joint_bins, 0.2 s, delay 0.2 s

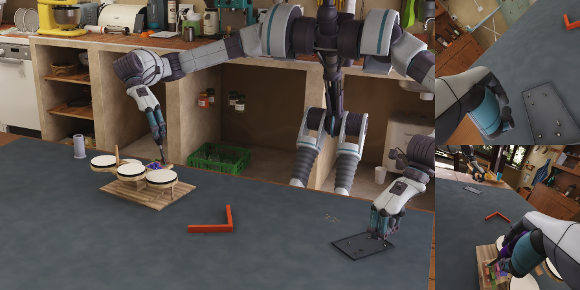R joints 47 68 -10 103 100 -72 -27, 641 -429 950, -7 19 -98, 70 71 8, 25, tips 23 35 153, 34 80 154, 9 80 153. L joints 72 59 -46 96 66 -56 3, 781 362 830, 0 0 -100, -91 42 0, 0, tips 24 -44 134, 27 -72 136, 9 -54 93. Torso joints 419. Base. Camera 2017 472 1547, -84 -41 -37, -44 90 0

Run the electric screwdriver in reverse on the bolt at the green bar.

128 128 128 128 128 128 128 22 128 127 128 128 128 128 128 128 128 128 128 128 128 128 128 128 0 128 128 128 128 128 128 128 128 128 128 128 128 128
